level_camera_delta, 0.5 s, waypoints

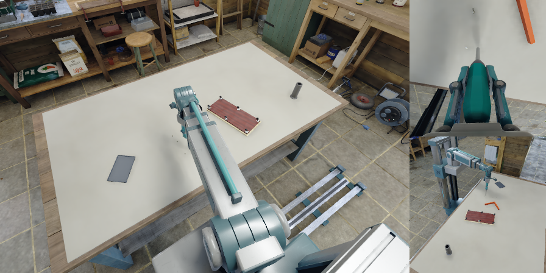R -80 751 597, 1 100 -2, 68 1 73, 28. Base. Camera 902, 0 79 61, 100 0 0

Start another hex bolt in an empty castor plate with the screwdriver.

R509506493500500500472 B500500500
